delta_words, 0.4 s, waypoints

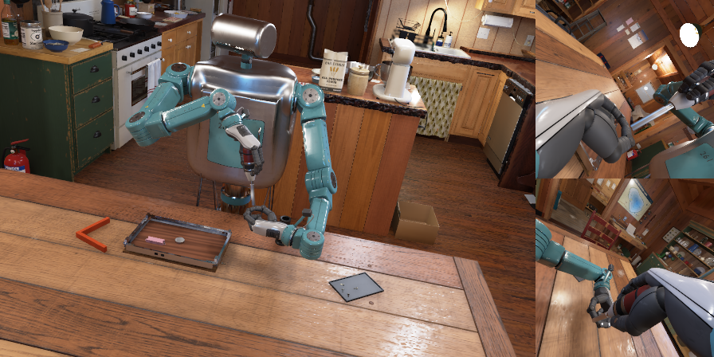R 21 592 1261, 15 99 -9, 63 -16 -76, 25, tips 15 25 124, 24 66 125, 7 66 124. L 40 715 1251, -45 -17 87, 89 -13 44, 0, tips 18 -40 106, 19 -50 107, 7 -45 63. Base. Camera 911, 5 44 90, 99 -12 0

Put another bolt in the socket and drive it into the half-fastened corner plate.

R up 1 close 15t503533487i497486495m499487494 L right 1 tipnear 4 tipright 2t500495497i501504497m500500500 B500500500
